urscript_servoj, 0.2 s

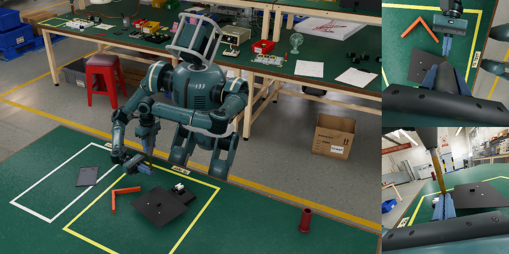R joints 27 36 -48 89 -42 48 -97, 449 -26 98, 10 100 0, 100 -10 0, 2. L joints 96 10 -83 85 -85 99 -25, 450 -17 242, 0 -1 -100, -98 17 0, 37. Torso joints 351. Base. Camera 1550 816 1202, -74 -42 -53, -49 87 -1
servoj([0.4747, 0.6248, -0.8356, 1.5521, -0.7259, 0.8433, -1.6930]) # right
rq_move(251) # right
servoj([1.6764, 0.1816, -1.4400, 1.4855, -1.4776, 1.7228, -0.4278]) # left
rq_move(169) # left
set_torso([0.351])
set_base([0.000, 0.000, 0.0000])

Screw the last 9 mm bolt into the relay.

servoj([0.4752, 0.6244, -0.8332, 1.5541, -0.7223, 0.8438, -1.6943]) # right
rq_move(255) # right
servoj([1.6666, 0.1822, -1.4469, 1.4875, -1.4845, 1.7147, -0.4282]) # left
rq_move(255) # left
set_base([0.000, 0.000, 0.0001])
